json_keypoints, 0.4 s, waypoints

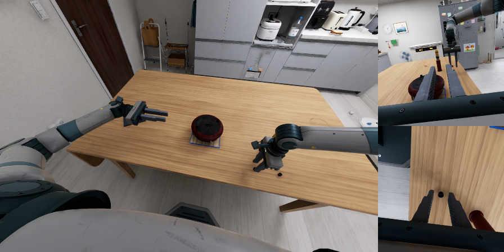R 433 -267 816, 0 0 -100, 100 0 0, 36. L 517 218 982, 0 -100 0, -100 0 0, 26. Base. Camera 129 15 1431, 61 13 -78, 20 -98 0
{"right": {"points": [432.7, -266.6, 936.1, 405.1, -266.6, 815.9, 461.4, -266.8, 816.2]}, "left": {"points": [516.6, 338.3, 981.3, 493.7, 218.2, 981.8, 539.8, 218.3, 981.8]}, "base": [0.0, 0.0, 0.000]}

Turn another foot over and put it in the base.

{"right": {"points": [431.3, -268.7, 934.6, 403.2, -268.4, 814.6, 459.4, -268.6, 814.6]}, "left": {"points": [516.6, 338.6, 981.1, 493.7, 218.5, 981.7, 539.8, 218.6, 981.7]}, "base": [0.1, 0.0, 0.000]}
